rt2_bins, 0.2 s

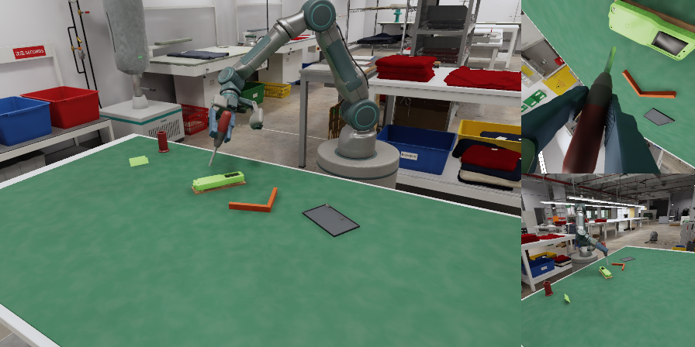R 533 -297 188, 73 37 -58, -65 64 -41, 32. Base. Camera 1449 383 588, -78 -47 -43, -50 86 -2

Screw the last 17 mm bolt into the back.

0 124 157 131 132 136 147 198 128 128 128
